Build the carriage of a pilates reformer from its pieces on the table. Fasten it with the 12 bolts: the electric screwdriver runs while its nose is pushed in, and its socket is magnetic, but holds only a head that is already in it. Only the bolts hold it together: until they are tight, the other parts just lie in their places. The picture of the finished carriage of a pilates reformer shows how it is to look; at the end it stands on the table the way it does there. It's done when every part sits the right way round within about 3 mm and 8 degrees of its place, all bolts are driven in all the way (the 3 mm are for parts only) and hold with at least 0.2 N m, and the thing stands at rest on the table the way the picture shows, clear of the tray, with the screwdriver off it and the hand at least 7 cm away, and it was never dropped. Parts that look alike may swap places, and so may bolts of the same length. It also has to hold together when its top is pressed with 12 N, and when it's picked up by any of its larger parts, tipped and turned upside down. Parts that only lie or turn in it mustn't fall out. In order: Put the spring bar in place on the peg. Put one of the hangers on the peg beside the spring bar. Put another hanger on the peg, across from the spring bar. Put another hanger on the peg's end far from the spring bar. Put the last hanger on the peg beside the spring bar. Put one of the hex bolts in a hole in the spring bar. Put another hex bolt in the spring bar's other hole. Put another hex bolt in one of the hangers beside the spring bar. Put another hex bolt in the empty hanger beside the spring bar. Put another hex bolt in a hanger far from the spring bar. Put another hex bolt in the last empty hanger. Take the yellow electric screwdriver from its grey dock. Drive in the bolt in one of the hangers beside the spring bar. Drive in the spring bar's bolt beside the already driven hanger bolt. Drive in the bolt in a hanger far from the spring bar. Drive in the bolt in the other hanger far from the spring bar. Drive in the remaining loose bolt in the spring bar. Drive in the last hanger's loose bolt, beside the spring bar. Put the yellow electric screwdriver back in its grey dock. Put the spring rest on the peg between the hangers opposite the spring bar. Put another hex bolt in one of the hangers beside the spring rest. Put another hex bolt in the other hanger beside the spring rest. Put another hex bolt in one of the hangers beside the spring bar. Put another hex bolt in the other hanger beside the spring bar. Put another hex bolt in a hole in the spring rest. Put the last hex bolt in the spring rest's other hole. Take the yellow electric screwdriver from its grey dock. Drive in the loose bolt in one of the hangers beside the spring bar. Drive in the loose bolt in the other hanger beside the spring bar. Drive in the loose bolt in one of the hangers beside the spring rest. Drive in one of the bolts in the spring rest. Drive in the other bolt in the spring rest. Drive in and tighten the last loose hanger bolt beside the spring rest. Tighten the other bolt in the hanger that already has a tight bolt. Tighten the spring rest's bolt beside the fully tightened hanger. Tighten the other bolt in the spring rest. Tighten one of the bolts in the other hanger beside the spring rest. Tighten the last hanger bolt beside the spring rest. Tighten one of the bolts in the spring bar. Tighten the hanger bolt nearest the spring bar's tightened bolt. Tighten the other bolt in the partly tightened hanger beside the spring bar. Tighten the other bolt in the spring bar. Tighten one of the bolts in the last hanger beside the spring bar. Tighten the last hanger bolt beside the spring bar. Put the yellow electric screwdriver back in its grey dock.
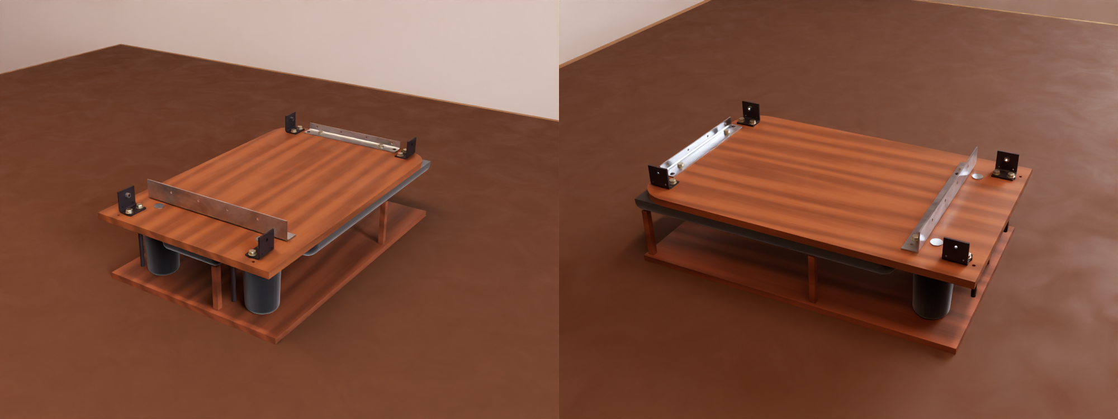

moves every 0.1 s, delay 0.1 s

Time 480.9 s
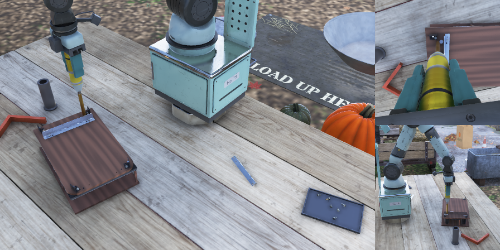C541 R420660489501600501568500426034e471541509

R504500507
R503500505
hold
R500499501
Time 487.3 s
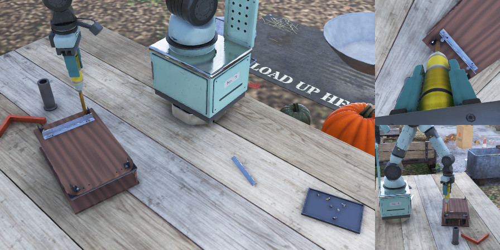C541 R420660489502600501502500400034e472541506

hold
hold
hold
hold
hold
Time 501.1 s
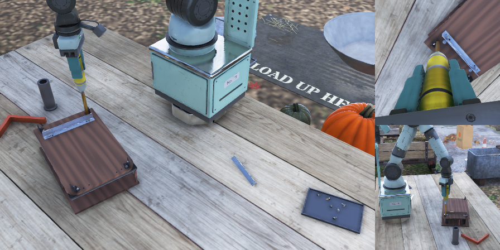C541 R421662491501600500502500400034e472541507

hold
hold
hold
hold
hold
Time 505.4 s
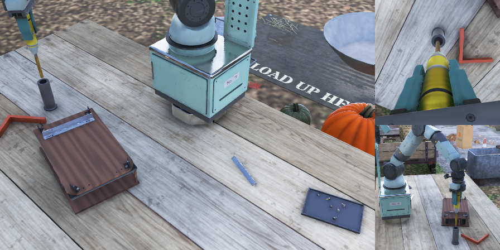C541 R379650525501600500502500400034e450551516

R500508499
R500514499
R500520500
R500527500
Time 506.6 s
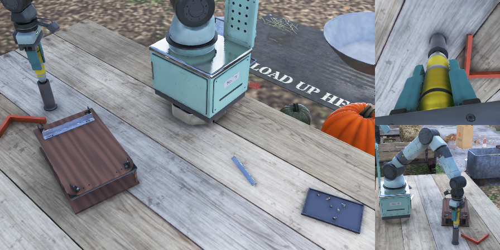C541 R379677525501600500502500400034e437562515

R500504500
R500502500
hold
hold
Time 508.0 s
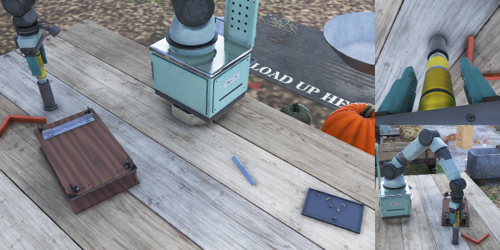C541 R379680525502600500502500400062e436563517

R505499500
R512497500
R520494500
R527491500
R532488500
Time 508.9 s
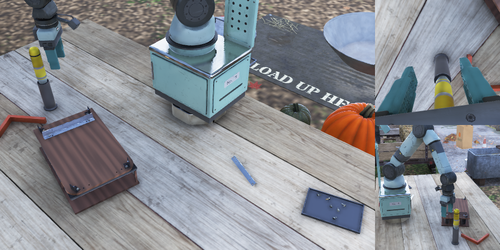C541 R397673525501600500502500400062e449552518

R513493500
hold
R501499500
hold
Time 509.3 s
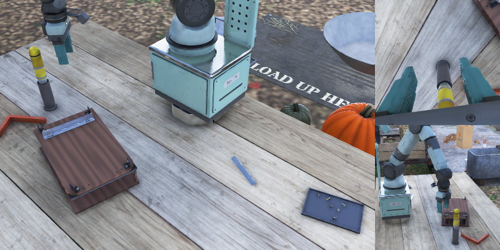C541 R403670525501600500502500400062e454548518

hold
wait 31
R501500498
R502501492500498500500
R504502483500494500500
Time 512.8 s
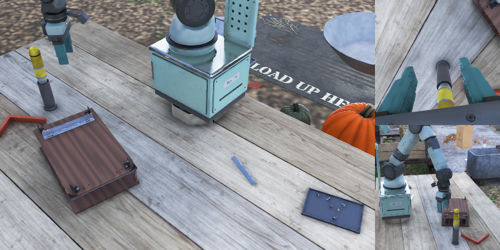C541 R403670525502600500502500400062e454548518

R506503470500490500500
R509504460500487500500
R512505452500485500500
R515505449500484500518
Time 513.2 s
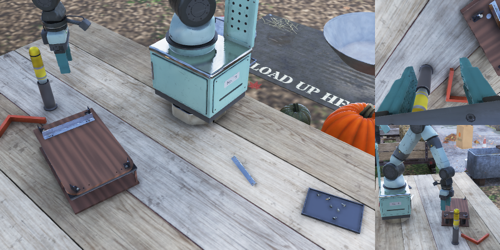C541 R406671512502600500517500402062e455548514

R518505450500483500500
R522505451500483500500
R526506451499483500500
R527506454499484500500
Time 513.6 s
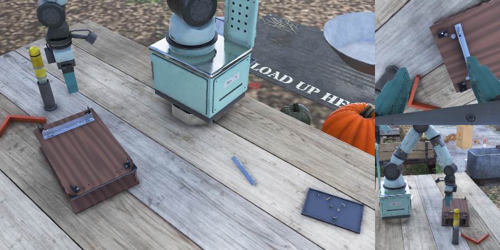C541 R414673491501600501540500408080e459548505

R530508455500483500500
R532509457500484500500
R535508459499484500500
R537507461499484500500
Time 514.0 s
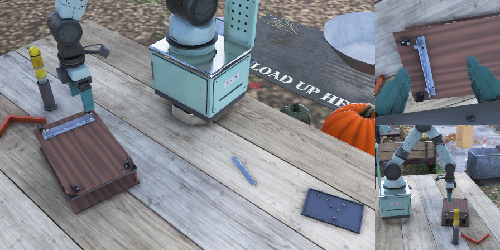C541 R427677473501600501560500420080e463548497

R540507464500483500500
R543508466500483500500
R545508468500483500500
R546508472500484500500
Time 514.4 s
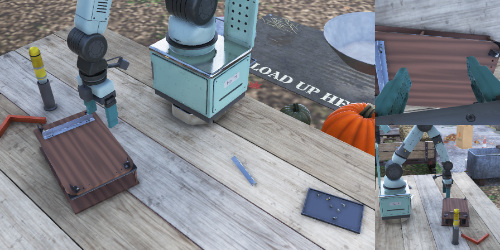C541 R443680459501600501577500436080e469549488

R547509474499483500500
R548509477499483500500
R550510481500484500500
R552510484500484500500
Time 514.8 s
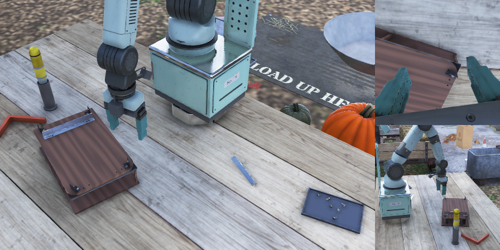C541 R463683449500600501590500456080e477550481

R552511488500483499500
R552511491500483499500
R553511494500483500500
R554510497500484500500
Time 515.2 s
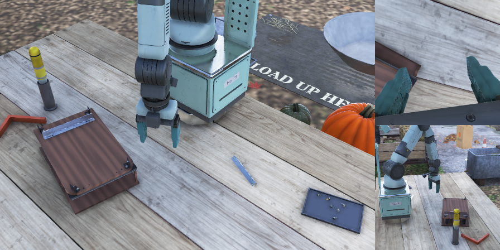C541 R484688444500600501598500479080e488552473

R554511501500484500500
R552511504500484500500
R551511507500483500500
R551512510500483499500
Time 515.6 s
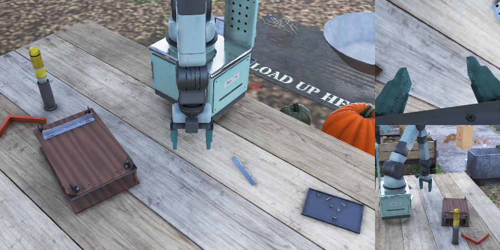C541 R506692445499600501600501502080e503554468

R551513513500483499500
R550513516500484499500
R547512518500484500500
R541511519500485500500
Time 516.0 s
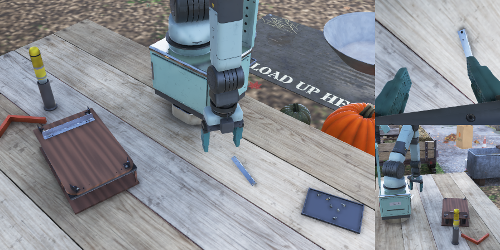C541 R526697451500600501597500525080e519558466

R530508515500489500500
R519506511500493499500
R509503506
hold
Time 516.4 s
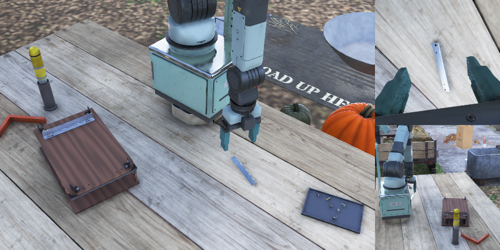C541 R537700456500600501592500539080e531561467

hold
hold
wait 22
R500500499
R501502497
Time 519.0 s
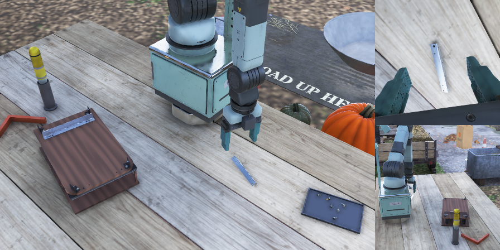C541 R537700456500600501592500539080e531561467

R501504494
R504507489500499500500
R507508484
R509510482500499500500
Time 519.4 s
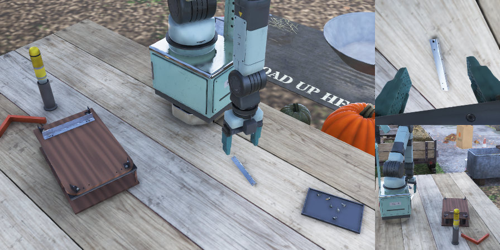C541 R539702453500600501592500540080e532563466

R509512480500499499460
R509513480500499499460
R508514481500499499460
R508515483500499499460
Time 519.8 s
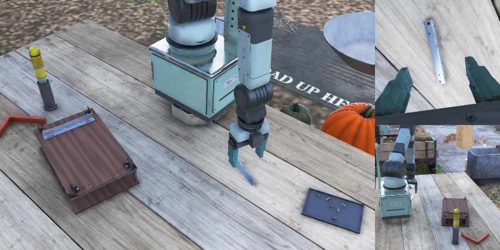C541 R542707445501600501591499541069e532568461

R507516485500499499460
R505516489
R503517492
R502515496
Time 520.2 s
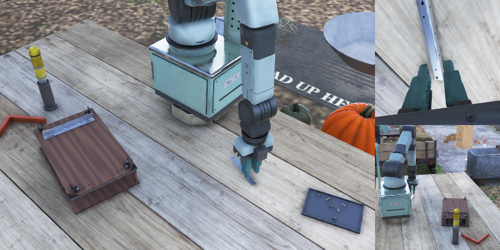C541 R545714440502600502591498542022e533575456

R501512499
R500507499
R500505499
hold
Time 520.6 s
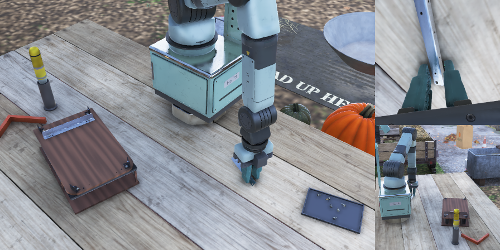C541 R545718439502600501591498542022e534580454

hold
hold
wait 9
R500502500
R500504500
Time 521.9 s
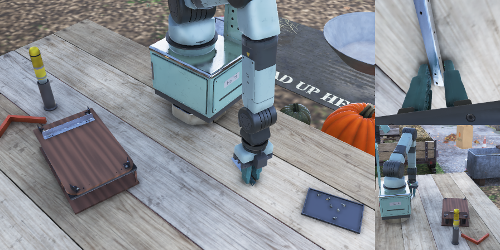C541 R545719439502600501591498542022e535580453

R500505499500499500500
R500505499
hold
R500505499500500500495
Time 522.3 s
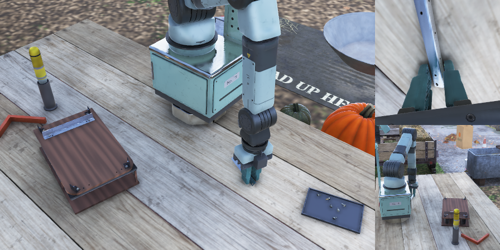C541 R545720439501600501591498542021e535581453

hold
hold
hold
R502505500500500499492
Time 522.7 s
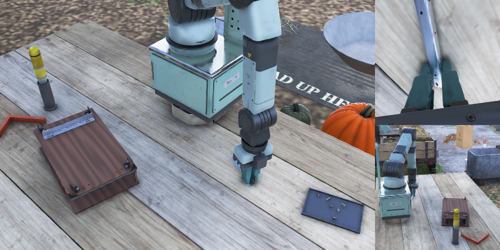C541 R545720439501600501591499542017e536581453

hold
hold
hold
hold
R502505501501499498505
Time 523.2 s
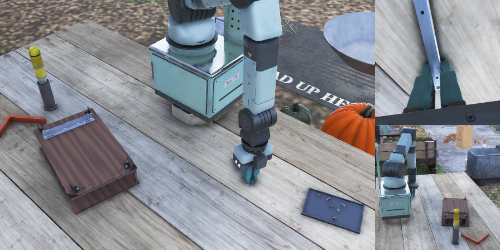C541 R544720439500600501591500542014e536581454

R502504501
R503501500
R503499500
R501498500
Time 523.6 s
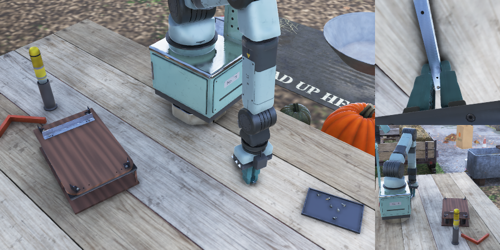C541 R545719439502600501591498542014e535581453

R500496500
R500495500
R500496500500500500490
R499496500
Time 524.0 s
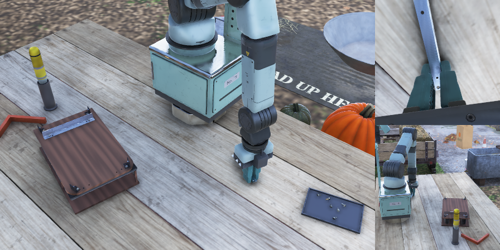C541 R545718439502600501590498543014e534580453

R499497500
R500498500
hold
hold
hold
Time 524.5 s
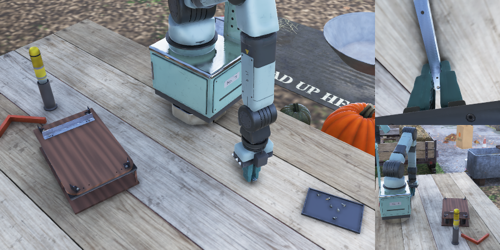C541 R545717439502600501590498543013e534579454

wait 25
R499499500
R498496499
R494492496501498501500
R485487490502493502500
R474482483503489502500
R465480478504486502500
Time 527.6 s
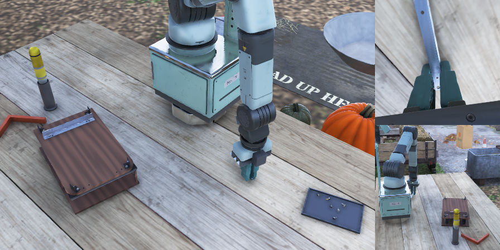C541 R542714437501600503589498546013e531576454

R460480476505484502500
R454480477506483503500
R452479480506483503500
R451479483506482502500
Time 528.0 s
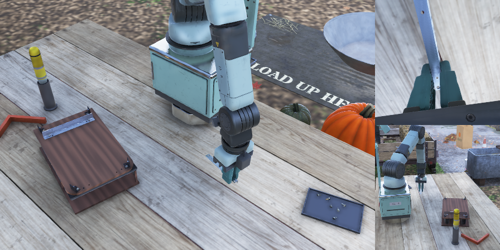C541 R526706428496600509577497564013e514572453

R451480487506482501500
R449481492507482501500
R448482497507483501500
R448482501507483501500
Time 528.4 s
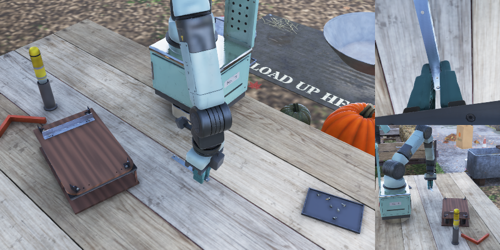C541 R506697422491598516558492581013e498570454

R447482504507483501500
R448485508508483500500
R449488513508483500500
R451494518508483500500
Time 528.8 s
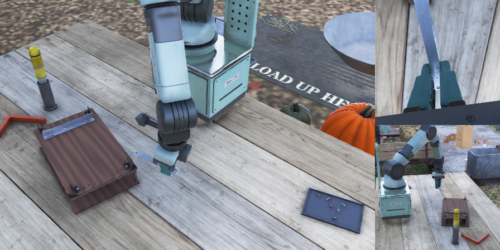C541 R485690424486596524537483591013e485568458

R454498523508484499500
R455501528509484499500
R458501532509484499500
R461501536509484498500
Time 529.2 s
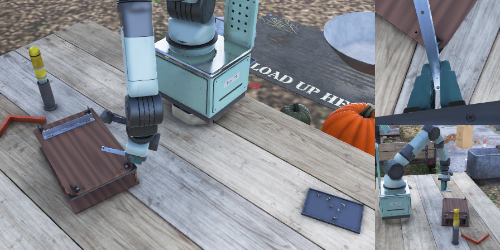C541 R465689433481593531515472595013e475567462

R462501540509484497500
R466502542509484497500e488495512
R471502544509484498500
R476502546509484498500
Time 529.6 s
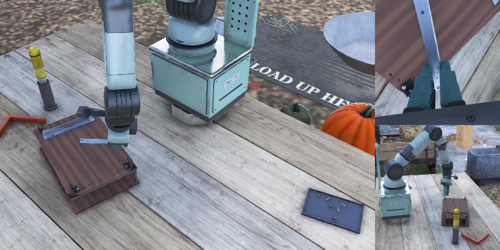C541 R450689449477590538492460591013e468566467

R480502548510485497500
R484503550510485496500
R488504550510485496500
R492506546509487497500
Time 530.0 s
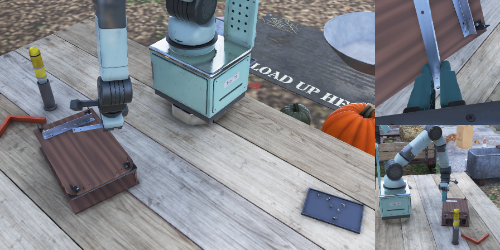C541 R441690469472585544470449581013e464564471

R495507539508490497500
R497507527506493498500
R499506514503496499500
R500503505
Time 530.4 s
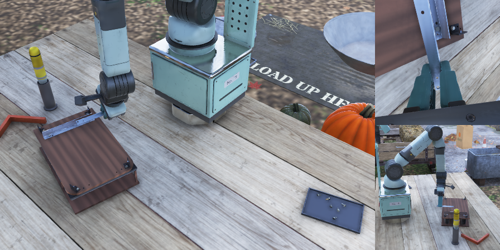C541 R438693485468582548456442569013e462565471

R500501502
hold
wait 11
R500500500502500501500
R499501500506500503500
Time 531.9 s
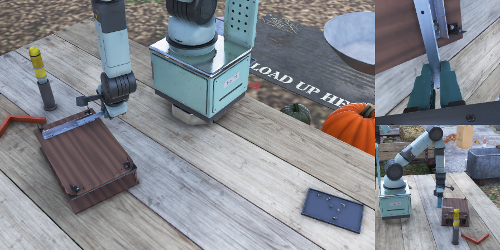C541 R438694486468581549455442568013e462566471

R500503499511500507500
R500505499515500510500
R501506499517500512500
R501507498517500511500
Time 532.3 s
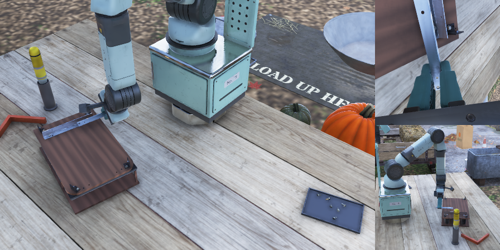C541 R438695486462571559461430559013e464573463

R501507498513500508500
R500507500508500506500
R499505501
R500503500501500501515
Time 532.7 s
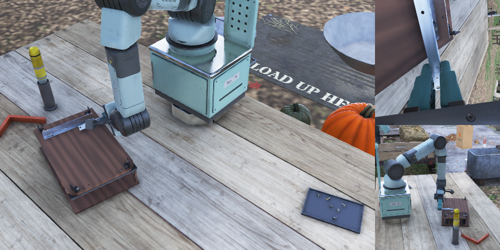C541 R438698485454553571471415545013e468585453

R499501500500500500510
hold
R499499501
R500498500
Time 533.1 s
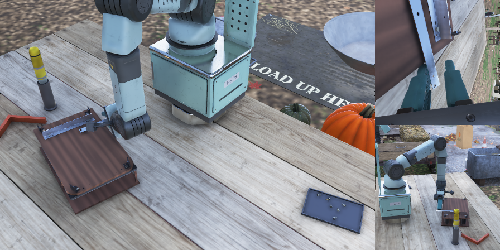C541 R438699485453552571472415544023e468587452

R501498499
R502498497
R502499496
R503499495
